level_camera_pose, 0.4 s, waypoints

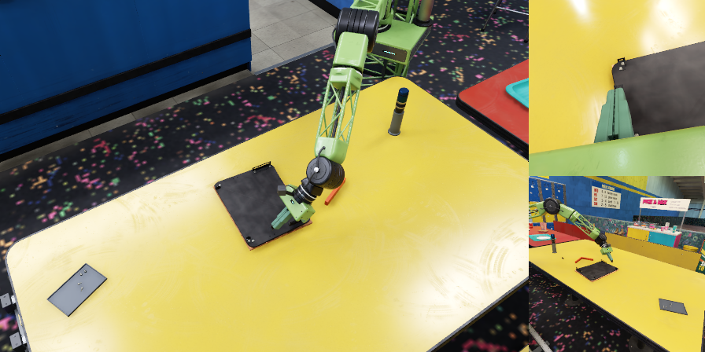R -6 1153 841, -65 70 -30, -45 -4 89, 0. Base. Camera 1971, -2 73 68, 100 3 0
R498788460435570470455496589000 B500500500

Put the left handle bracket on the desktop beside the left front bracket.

R498791460
